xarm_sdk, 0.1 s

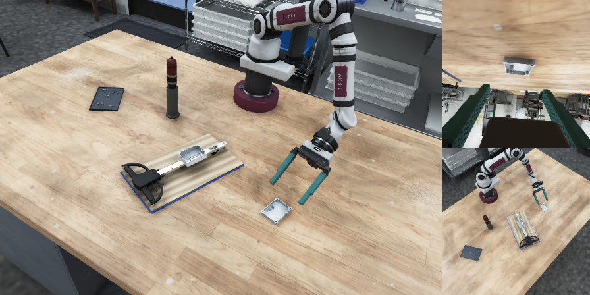R 423 286 819, 82 -21 -53, 25 97 0, 80. Camera 1030 378 1448, -68 -33 -66, -50 86 8
arm.set_servo_cartesian([423.1, 286.0, 819.5, -179.9, 57.8, 165.5])
arm.set_gripper_position(850)

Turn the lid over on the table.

arm.set_servo_cartesian([423.1, 286.0, 816.5, -179.9, 57.8, 165.5])
arm.set_gripper_position(765)
